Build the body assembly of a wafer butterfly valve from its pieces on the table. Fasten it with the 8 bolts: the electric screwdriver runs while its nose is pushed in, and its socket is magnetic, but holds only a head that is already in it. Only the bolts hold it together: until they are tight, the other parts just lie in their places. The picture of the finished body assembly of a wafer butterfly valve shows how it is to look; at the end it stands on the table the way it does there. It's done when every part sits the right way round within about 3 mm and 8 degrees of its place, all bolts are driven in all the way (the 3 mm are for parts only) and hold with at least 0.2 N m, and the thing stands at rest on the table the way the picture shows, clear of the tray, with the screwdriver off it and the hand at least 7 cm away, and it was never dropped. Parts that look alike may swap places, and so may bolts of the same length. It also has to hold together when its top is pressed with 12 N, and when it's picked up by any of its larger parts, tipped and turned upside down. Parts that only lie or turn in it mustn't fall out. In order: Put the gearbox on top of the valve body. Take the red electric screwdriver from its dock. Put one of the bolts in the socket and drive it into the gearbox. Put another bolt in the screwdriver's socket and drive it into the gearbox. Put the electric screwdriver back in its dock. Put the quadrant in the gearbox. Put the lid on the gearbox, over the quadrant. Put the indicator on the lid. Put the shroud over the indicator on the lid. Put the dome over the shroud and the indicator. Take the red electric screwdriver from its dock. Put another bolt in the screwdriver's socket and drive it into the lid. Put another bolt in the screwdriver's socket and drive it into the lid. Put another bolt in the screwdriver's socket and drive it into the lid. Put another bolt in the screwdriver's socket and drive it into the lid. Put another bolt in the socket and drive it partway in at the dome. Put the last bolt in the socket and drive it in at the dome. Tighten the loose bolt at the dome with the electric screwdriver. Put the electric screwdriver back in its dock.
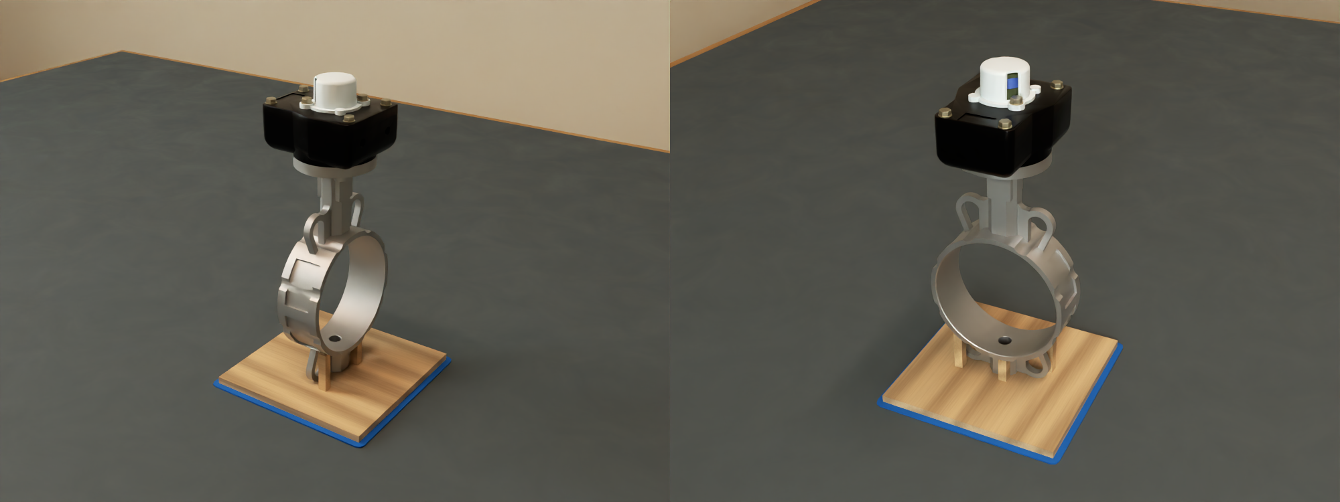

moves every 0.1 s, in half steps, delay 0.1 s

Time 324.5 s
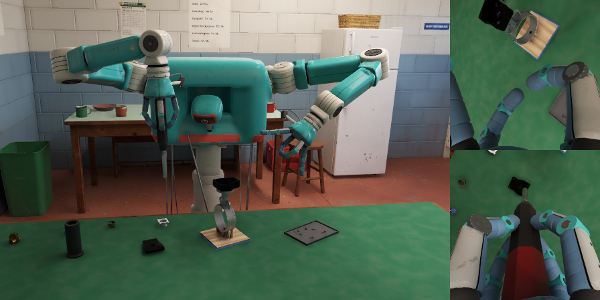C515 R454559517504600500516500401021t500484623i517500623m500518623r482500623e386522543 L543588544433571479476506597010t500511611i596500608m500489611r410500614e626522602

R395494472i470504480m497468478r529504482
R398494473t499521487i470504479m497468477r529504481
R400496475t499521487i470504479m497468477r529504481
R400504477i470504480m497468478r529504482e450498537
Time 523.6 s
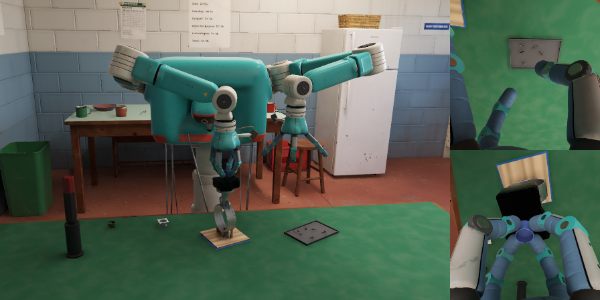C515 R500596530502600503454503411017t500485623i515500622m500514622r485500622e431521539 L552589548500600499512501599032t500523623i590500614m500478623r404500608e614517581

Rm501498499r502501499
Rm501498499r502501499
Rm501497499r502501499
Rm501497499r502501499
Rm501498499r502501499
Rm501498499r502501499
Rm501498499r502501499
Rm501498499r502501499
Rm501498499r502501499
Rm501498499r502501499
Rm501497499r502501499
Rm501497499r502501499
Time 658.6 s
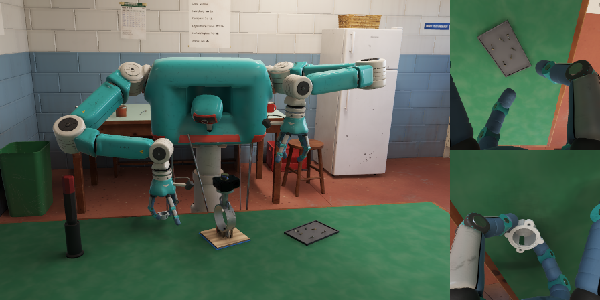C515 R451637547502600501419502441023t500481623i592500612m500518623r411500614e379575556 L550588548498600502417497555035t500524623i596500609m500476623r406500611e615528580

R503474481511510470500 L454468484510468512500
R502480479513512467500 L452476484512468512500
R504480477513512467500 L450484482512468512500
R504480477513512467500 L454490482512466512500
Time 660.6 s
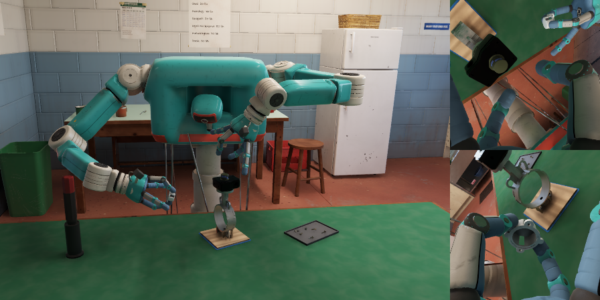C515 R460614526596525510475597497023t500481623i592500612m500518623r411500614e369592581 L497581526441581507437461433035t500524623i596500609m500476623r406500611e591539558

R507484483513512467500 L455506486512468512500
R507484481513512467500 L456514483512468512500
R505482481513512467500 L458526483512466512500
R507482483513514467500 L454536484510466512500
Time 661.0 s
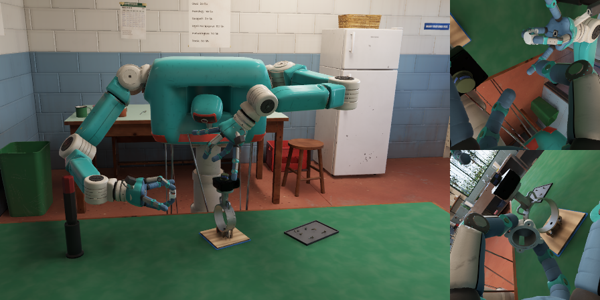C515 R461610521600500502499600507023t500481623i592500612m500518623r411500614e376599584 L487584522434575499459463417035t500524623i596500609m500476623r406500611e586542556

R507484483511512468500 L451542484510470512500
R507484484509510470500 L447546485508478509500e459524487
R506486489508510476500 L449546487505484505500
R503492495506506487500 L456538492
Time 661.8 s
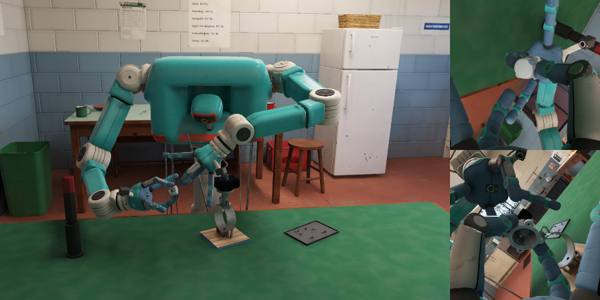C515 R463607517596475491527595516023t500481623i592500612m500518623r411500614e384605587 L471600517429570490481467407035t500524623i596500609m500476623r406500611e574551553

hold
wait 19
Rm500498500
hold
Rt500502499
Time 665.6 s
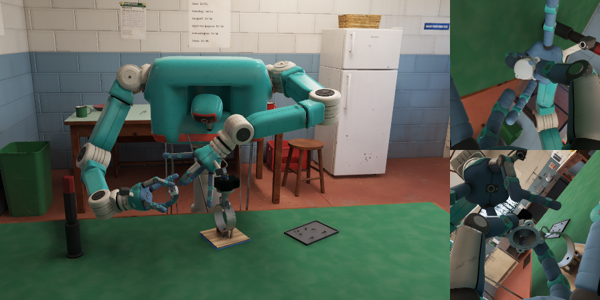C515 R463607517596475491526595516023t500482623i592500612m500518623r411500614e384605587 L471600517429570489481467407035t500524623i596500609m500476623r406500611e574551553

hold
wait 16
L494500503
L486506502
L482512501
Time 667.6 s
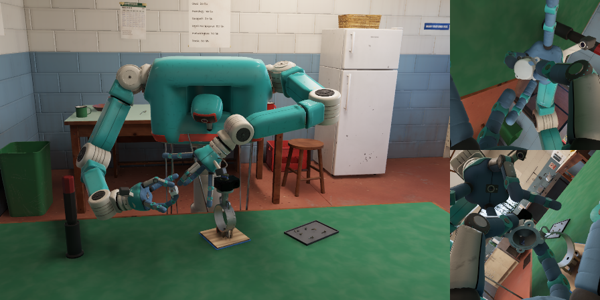C515 R463607517596475491526595516023t500482623i592500612m500518623r411500614e384605587 L470600517429570489481467408035t500524623i596500609m500476623r406500611e573551552

L484512501500500502500
L486510500
L482510501
L486508500
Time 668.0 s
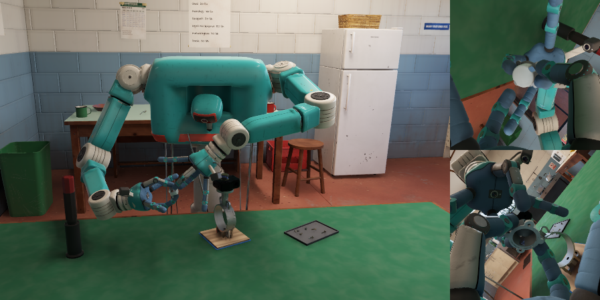C515 R463607517596475491526595516023t500482623i592500612m500518623r411500614e384605587 L467603517428569490482467407035t500524623i596500609m500476623r406500611e569554552

hold
L500498502
hold
hold
hold
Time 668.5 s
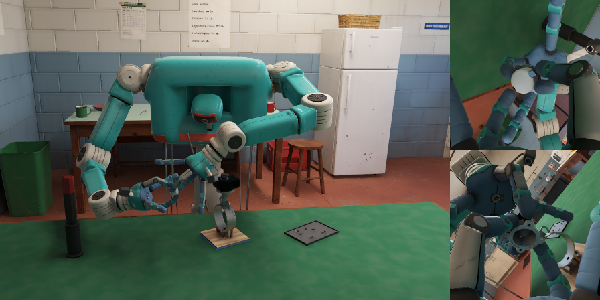C515 R463607517596475491526595516023t500482623i592500612m500518623r411500614e384605587 L465605517428569490482467407035t500524623i596500609m500476623r406500611e568554552

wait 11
Rt500501500
hold
hold
Rt500502499
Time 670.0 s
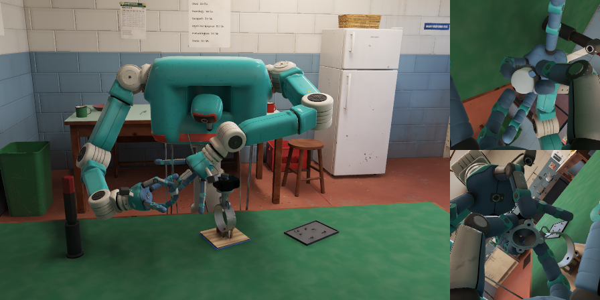C515 R463607517596475491526595516023t500481623i592500612m500518623r411500614e384605587 L465605517428569490482467407035t500524623i596500609m500476623r406500611e569554552

hold
hold
hold
hold
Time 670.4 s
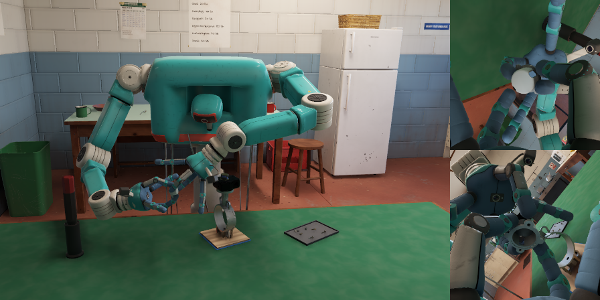C515 R463607517596475491526595516023t500482623i592500612m500518623r411500614e384605587 L465605517428569490482467407035t500524623i596500609m500476623r406500611e569554552

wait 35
L500498500
L502498500
L502498500
hold
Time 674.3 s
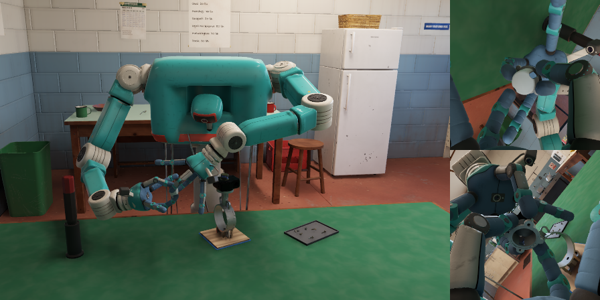C515 R463607517596475491526595516023t500482623i592500612m500518623r411500614e384605587 L466605517428569490482467407035t500524623i596500609m500476623r406500611e568554552

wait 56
Lt500499500m500502500r498500498
Lt500496500m500505500
hold
Lt500496500m500505500
Lt500496500m500505500r497500497
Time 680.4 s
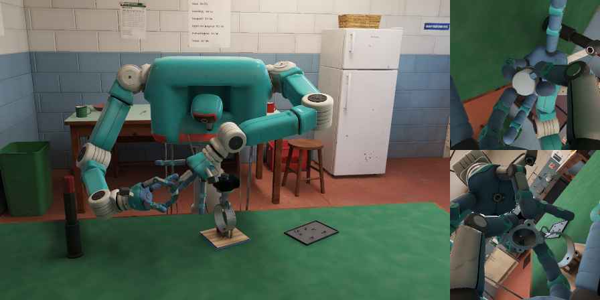C515 R463607517596475491526595516023t500482623i592500612m500518623r411500614e384605587 L466605517428569490482467407029t500521623i596500609m500479623r407500611e569554552

Lt500496500m500504500
Lt500498499i499500501m500504498r498500498
Lt500498499i497500503m500505498r499500499
Lt500498499i495500504
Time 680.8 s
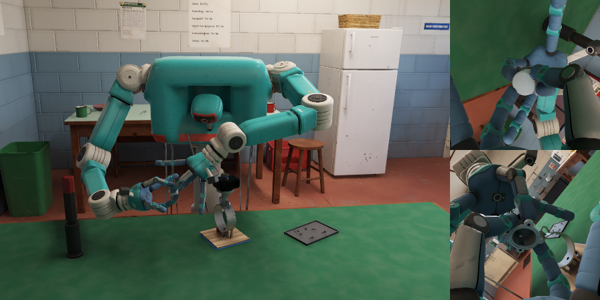C515 R463607517596475491526595516023t500481623i592500612m500518623r411500614e384605587 L466605517428569490482467407021t500517623i596500609m500483623r407500611e569554552

Rt500503499m500497499 Li496500503r499500500
hold
Li498500502r499500499
Li498500502r501500501
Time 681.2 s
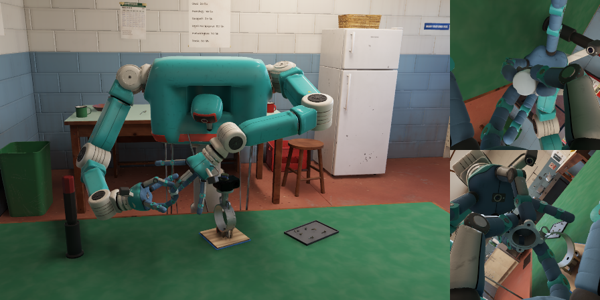C515 R463607517596475491526595516023t500482623i592500612m500518623r411500614e384605587 L466605517428569490482467407020t500517622i591500613m500484623r408500612e569554552

Lr503500502
Rt500502499 Li500500499r502500502
Li502500498r501500500
Li502500498r501500501
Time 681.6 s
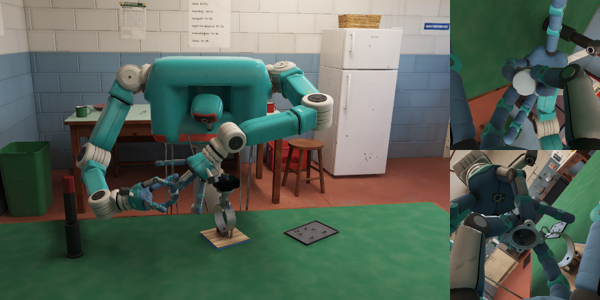C515 R463607517596475491526595516023t500482623i592500612m500518623r411500614e384605587 L466605517428569490482467407020t500517622i590500614m500484623r410500614e569554552

Li499500501r499500499
hold
hold
hold
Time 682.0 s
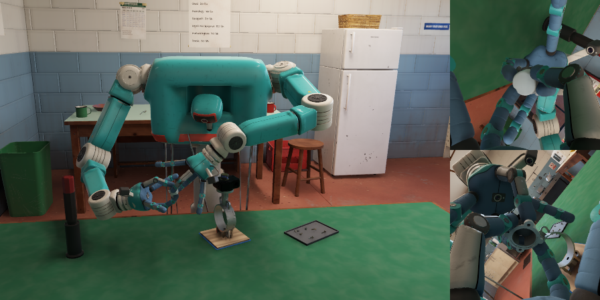C515 R463607517596475491526595516023t500481623i592500612m500518623r411500614e384605587 L466605517428569490482467407020t500517622i590500614m500484623r410500614e569554552

hold
hold
Li501500499
hold
hold
Li499500500
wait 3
Li501500500
hold
hold
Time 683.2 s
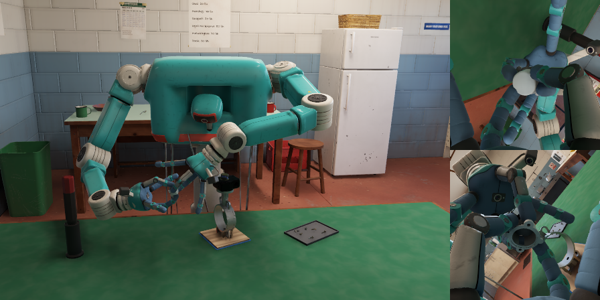C515 R463607517596475491526595516023t500481623i592500612m500518623r411500614e384605587 L466605517428569490482467407020t500517622i588500614m500484623r410500614e569554552

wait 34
Rt500501500m500499500
Rt500499500m500501500
Rt500498500m500502500
Rt500497500m500503500
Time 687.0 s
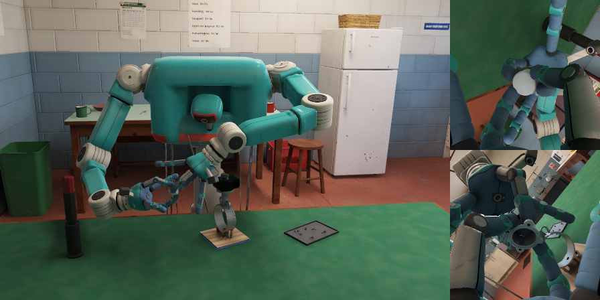C515 R463607517596475491526595516024t500481623i592500612m500518623r411500614e384605587 L466605517428569490482467407020t500517622i589500614m500484623r409500613e569554552

Rt500496500m500504500
Rt500495500i501500499m500506500r498500498 Lm500503499
Ri502500498r495500497
Ri503500497m500504500r495500496
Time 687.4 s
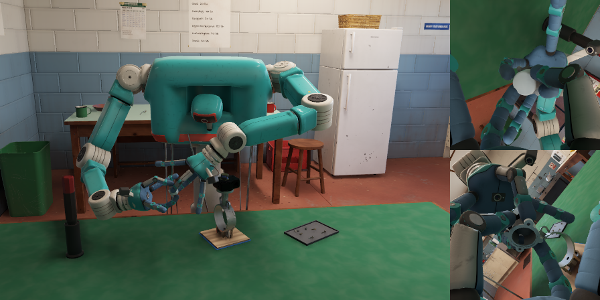C515 R463607517596475491526595516032t500477623i592500612m500522623r411500614e384605587 L466605517428569490482467407019t500517623i589500614m500484623r409500613e569554552

Rr495500497
Rr498500498
Ri502500498r497500497
Ri504500496
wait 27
Lt500498499
hold
hold
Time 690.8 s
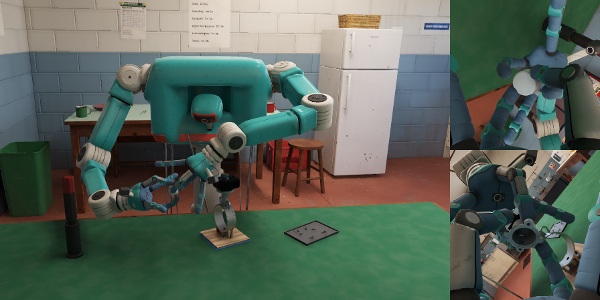C515 R463607517596475491526595516038t500475623i592500612m500526623r407500611e384605587 L466605517428569490482467407019t500517622i589500614m500484623r409500613e569554552

hold
hold
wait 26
R492498501 L507486507501498492500
R478500504 L521466513500496480500
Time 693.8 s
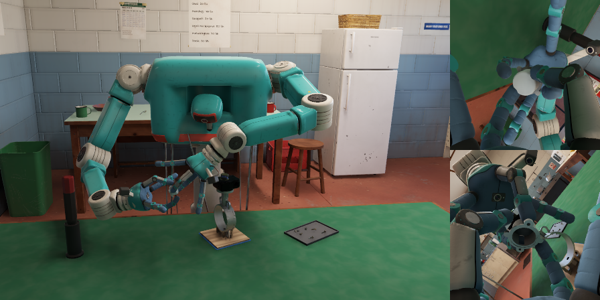C515 R462607517596475491526595516038t500475623i592500612m500526623r407500611e384605587 L466604517430571489481468407019t500517622i589500614m500484623r409500613e569553552

R464504504 L531452517499496470500
R458506505e488504512 L536446520498494464500
R460506505 L538446520497494462500
R468506504 L538446518500494464500
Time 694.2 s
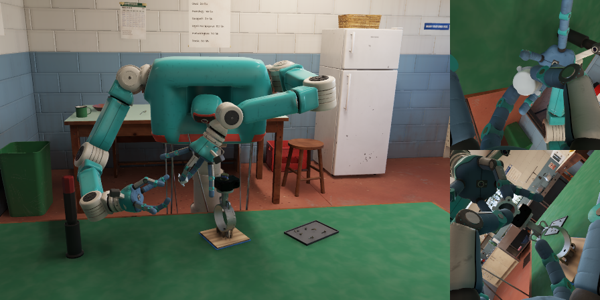C515 R455608517596475491526595516038t500475623i592500612m500526623r407500611e382605589 L473596520447584486478471407019t500517622i589500614m500484623r409500613e569540550

R478502502 L537450516500494464500
R491500504 L537456514499494462500
L535466514499494462500
L533476516497494462500e468444504
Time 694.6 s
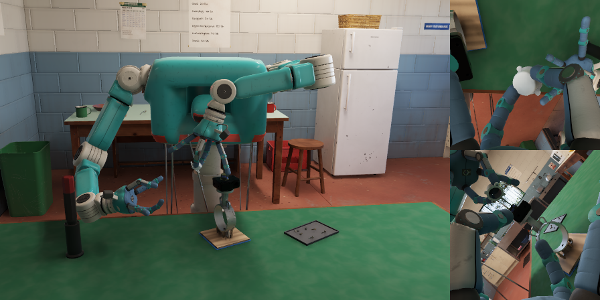C515 R452610518596475491526595516038t500475623i592500612m500526623r407500611e380605590 L482587523472595483476476406019t500517622i589500614m500484623r409500613e566525550

Re504502501 L536486518497494462500
L536492520500494464500
L538500520500492464500
L538500518497492462500
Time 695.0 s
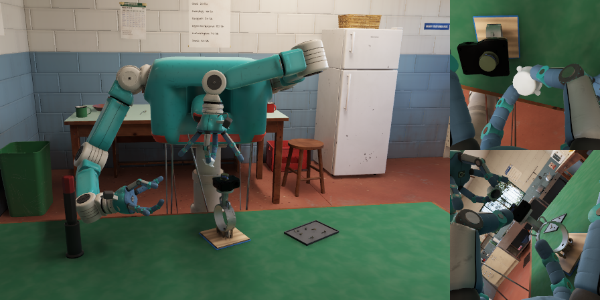C515 R452610518596475491526595516038t500475623i592500612m500526623r407500611e381605591 L490585526500598482474482405019t500517622i589500614m500484623r409500613e560515551

L536506518499494462500
L536508518500494464500t500498500
L527518514499496472500
L516530507499498484500
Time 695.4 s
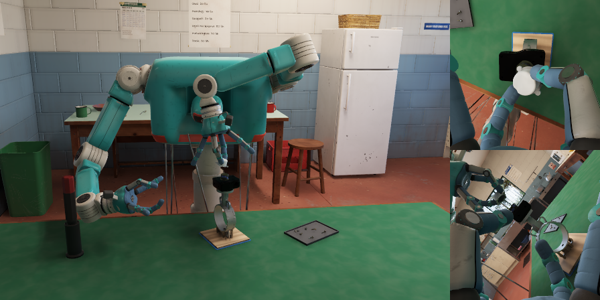C515 R452610518596475491526595516038t500475623i592500612m500526623r407500611e381605591 L499588530529594481475488404019t500517623i589500614m500484623r409500613e551512551

L507526503501498492500
L502512502t500498499
hold
hold
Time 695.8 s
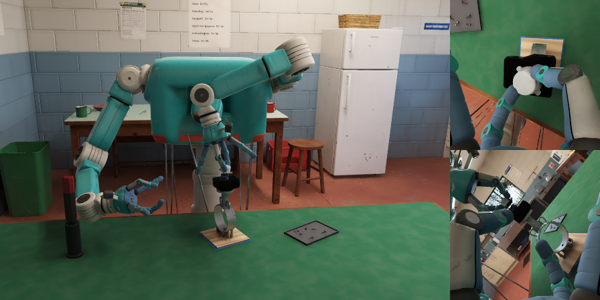C515 R452610518596475491526595516038t500475623i592500612m500526623r407500611e381605590 L500592530533593482475490404019t500517623i589500614m500484623r409500613e549514551

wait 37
Lm500502499
hold
hold
hold
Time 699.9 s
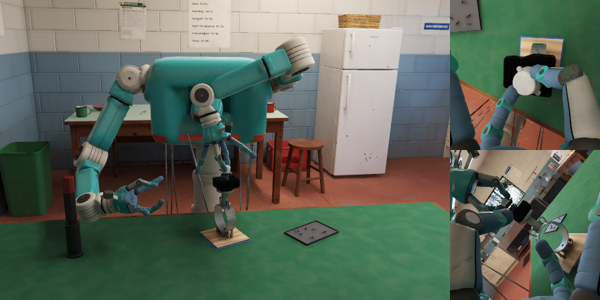C515 R452610518596475491526595516038t500475623i592500612m500526623r407500611e381605590 L500592530532593482475489404019t500516623i589500614m500484623r409500613e549514551

Lt500498499m500503499
hold
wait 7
L500500502
L498506502
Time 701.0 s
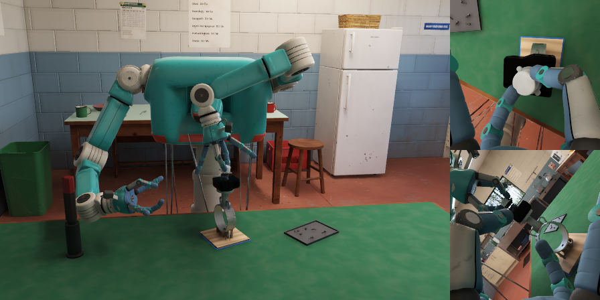C515 R452610518596475491526595516038t500475623i592500612m500526623r407500611e381605590 L500592530532593482475489404019t500516623i589500614m500484623r409500613e549514551

L497508505
L496504503
L498500502500502498500
L498498502499502496500
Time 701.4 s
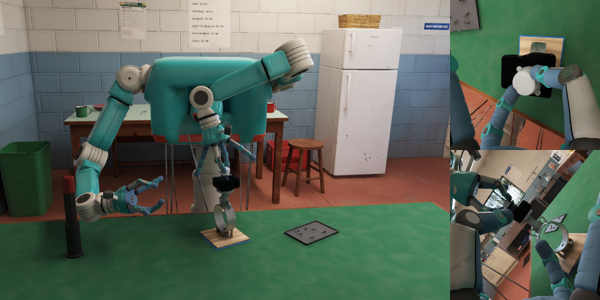C515 R452610518596475491526595516038t500475623i592500612m500526623r407500611e381605590 L500594530532593482475490404019t500516623i589500614m500484623r409500613e549515550

L498498500499502494500
L496498501501500492500
L496500501502500487500
L496500501502500486500
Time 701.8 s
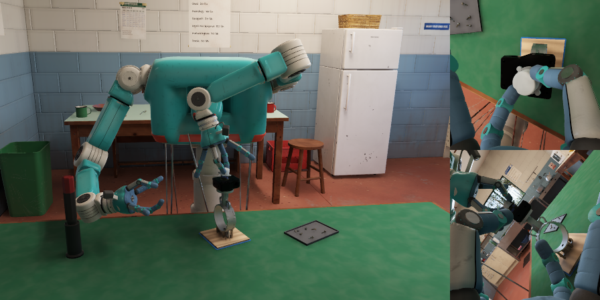C515 R452610518596475491526595516038t500475623i592500612m500526623r407500611e381605590 L499594530537591482474491404019t500516623i589500614m500484623r409500613e544516551

L498498502503500483500m500503499
L498498500503500481500
hold
L498498502499500494500
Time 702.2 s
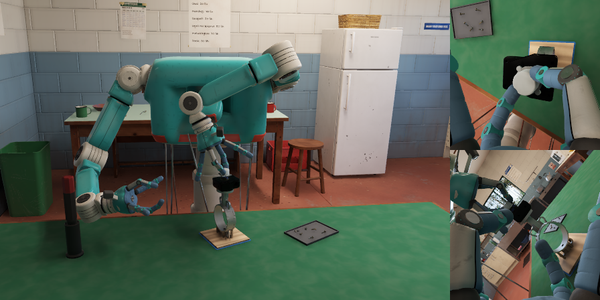C515 R452610518596475491526595516038t500475623i592500612m500526623r407500611e381605590 L499595530548586483473496404018t500516622i589500614m500485623r409500613e538518551

L502496502500500498500
hold
hold
hold
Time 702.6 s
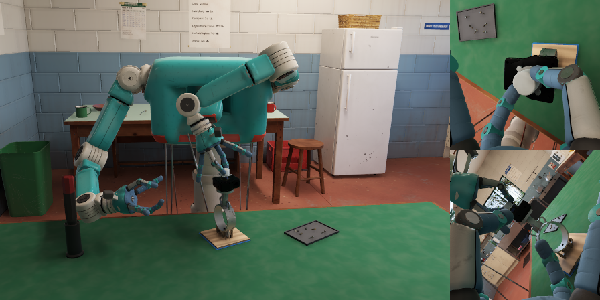C515 R452610518596475491526595516038t500475623i592500612m500526623r407500611e381605590 L499595530549585483473497404018t500516622i589500614m500485623r409500613e538518551

hold
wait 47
L500500502502500500500m500502499
L500506500506500501500
L500512500507500503500i501500499m500501500
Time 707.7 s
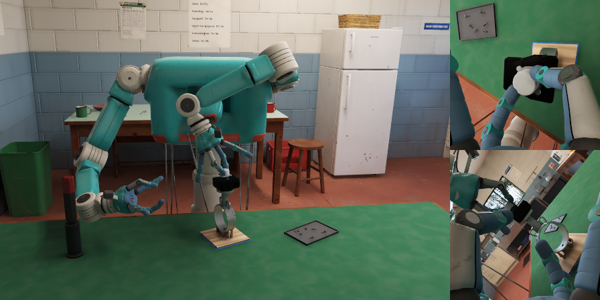C515 R452610518596475491526595516038t500475623i592500612m500526623r407500611e381605590 L499596530549586485473499404018t500516622i589500614m500485623r409500613e538519551

L500512500505500503500r498500498
L502508500t500499500
Li501500499
Li501500499r497500497
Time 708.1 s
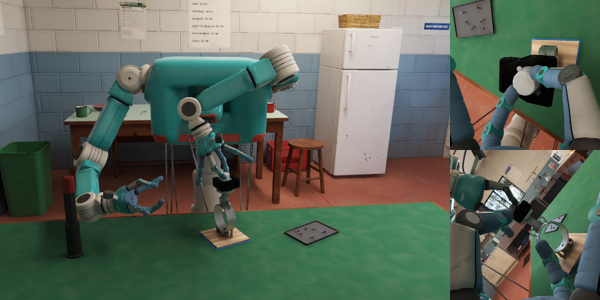C515 R452610518596475491526595516038t500475623i592500612m500526623r407500611e381605590 L499598530548587487473500404018t500515622i590500614m500485623r411500614e538520551

Lm500502499
Li501500499m500502499
hold
hold
Lm500501500r497500498
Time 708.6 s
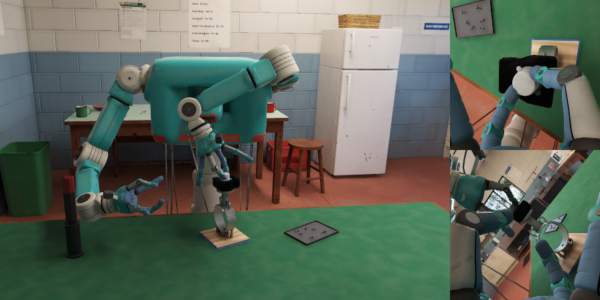C515 R452610518596475491526595516038t500475623i592500612m500526623r407500611e381605590 L499598530548587487473500404017t500515623i591500613m500486623r411500614e538520551

Lm500499500r499500499
Lt500501500m500498500
Lt500503500m500496500
Lt500505500m500495500r499500499
Lt500507500i502500498m500492500r495500496
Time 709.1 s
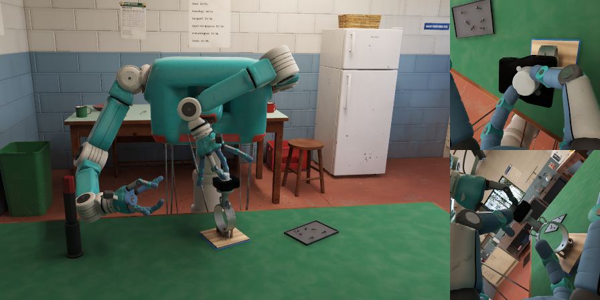C515 R452610518596475491526595516038t500475623i592500612m500526623r407500611e381605590 L499598530548587487473500404020t500517623i591500612m500484622r413500616e538520551

Li504500497m500493501r493500495
Lt500504501r494500495
Li504500497r496500497
Lr495500496
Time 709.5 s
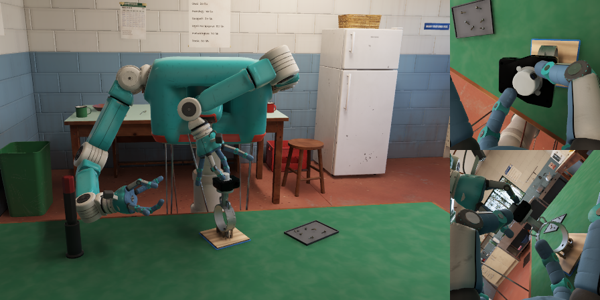C515 R452610518596475491526595516038t500475623i592500612m500526623r407500611e381605590 L499598530548587487473500404034t500523623i595500609m500477623r408500612e538520551

hold
Lr497500497
hold
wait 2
Lr498500498
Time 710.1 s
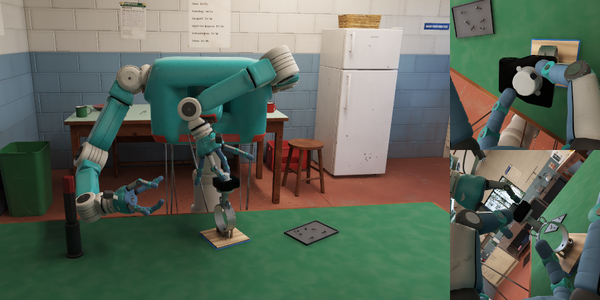C515 R452610518596475491526595516038t500475623i592500612m500526623r407500611e381605590 L499598530548587487473500404034t500524624i596500609m500476623r407500611e538520551

Lr498500498
hold
Lr498500498
Lr498500498
hold
Lr498500498
Lr498500498
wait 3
Lr496500497
hold
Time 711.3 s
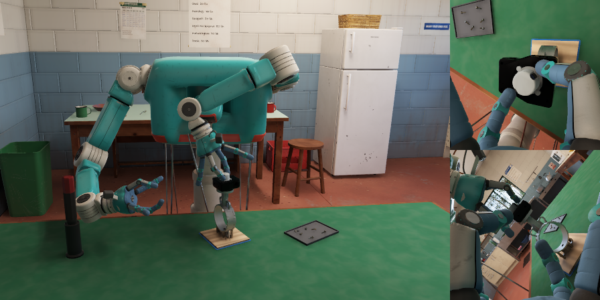C515 R452610518596475491526595516038t500475623i592500612m500526623r407500611e381605590 L499598530548587487473500404034t500524624i596500609m500476623r410500614e538520551

hold
Lr497500497
Lr497500497
Lr497500497
Lr498500498
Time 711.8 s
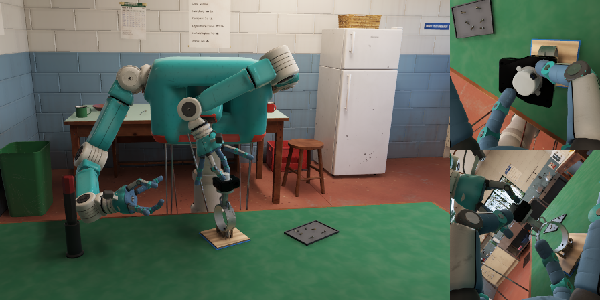C515 R452610518596475491526595516038t500475623i592500612m500526623r407500611e381605590 L499598530548587487473500404034t500524624i596500609m500476623r408500612e538520551

hold
hold
Lr498500498
Lr496500496
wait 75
Rt500496502i502500498m500504502r498500499
Rt500483504i496500502m500517504r505500503
Rt500467504i488500508m500534504r513500509
